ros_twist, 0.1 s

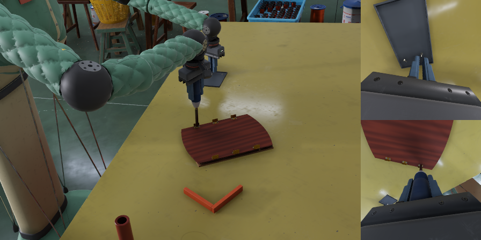R 672 67 939, -6 13 -99, -55 -84 -7, 36. L 618 573 789, 0 -1 -100, -88 47 0, 10. Camera 1040 -1171 1655, -28 80 -54, 96 28 -9

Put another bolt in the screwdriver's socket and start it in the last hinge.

right_twist: {linear: {x: -0.046, y: 0.037, z: -0.001}, angular: {x: -0.27, y: -0.19, z: 0.00}}
right_gripper: {position: 0.000}
left_twist: {linear: {x: 0.001, y: 0.001, z: -0.038}, angular: {x: 0.03, y: 0.01, z: 0.08}}
left_gripper: {position: 0.010}
